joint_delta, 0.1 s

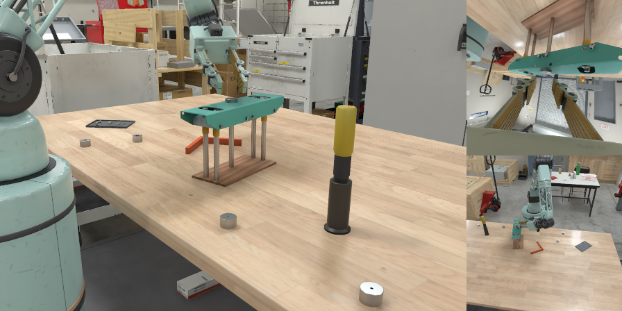R joints 10 39 116 -42 86 -18, 453 -303 218, -75 -54 -39, 58 -81 0, 47. Torso joints 6. Base. Camera -567 -690 371, 90 33 -30, 35 -94 0

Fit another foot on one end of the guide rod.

R539461504531495481508 B500500500
